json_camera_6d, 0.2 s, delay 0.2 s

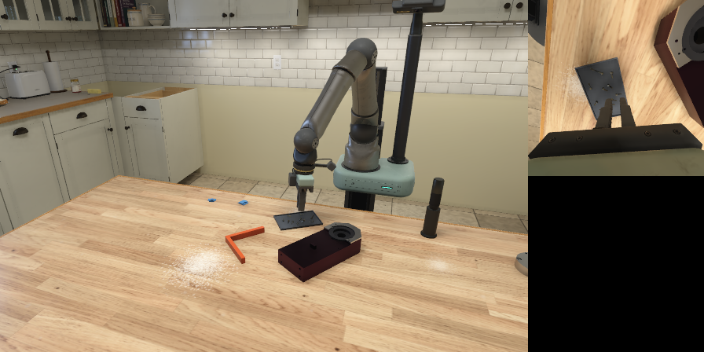R 121 98 1156, -4 93 38, 8 38 -92, 13. Base. Camera 608, -2 -92 -38
{"arm": {"position": [0.121, 0.098, 1.156], "rotation": [0.996, 0.002, 0.092, 0.085, 0.380, -0.921], "gripper": 0.013}, "base": [0.000, 0.000, 0.000]}

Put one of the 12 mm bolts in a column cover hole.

{"arm": {"position": [0.106, 0.104, 1.190], "rotation": [0.939, 0.178, -0.293, -0.340, 0.369, -0.865], "gripper": 0.013}, "base": [0.000, 0.000, 0.000]}
